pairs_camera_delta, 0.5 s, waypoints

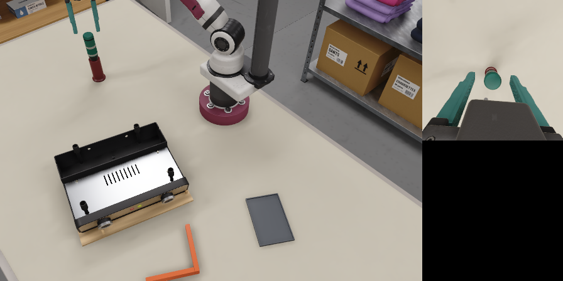R -408 -367 1302, 5 85 53, -98 14 -14, 60. Camera 970, 1 -65 -76

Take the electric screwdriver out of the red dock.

position x=-1 y=+15 z=+16
